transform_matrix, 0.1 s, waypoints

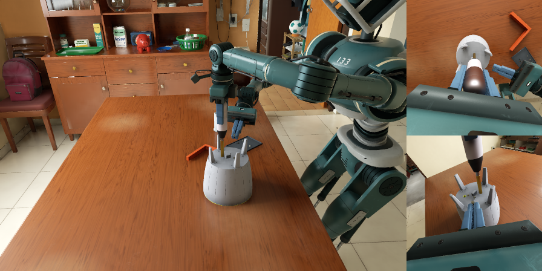R 459 39 184, 34 84 -42, 93 -38 0, 2. L 513 113 293, -1 0 -100, -38 -93 0, 36. Base. Camera 595 1004 716, -2 -88 -48, -100 3 -3
right matrix: 0.156 0.926 0.342 0.459 0.392 -0.376 0.839 0.039 0.907 0.003 -0.422 0.184; gripper: 0.002
left matrix: 0.925 -0.379 -0.008 0.513 -0.379 -0.925 -0.001 0.113 -0.007 0.004 -1.000 0.293; gripper: 0.036
base: 0.000 0.000 0.000

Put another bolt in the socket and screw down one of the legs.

right matrix: 0.159 0.922 0.353 0.467 0.384 -0.387 0.838 0.060 0.909 0.002 -0.416 0.173; gripper: 0.000
left matrix: 0.925 -0.379 -0.009 0.513 -0.379 -0.925 -0.001 0.113 -0.008 0.004 -1.000 0.293; gripper: 0.000
base: 0.000 0.000 -0.001
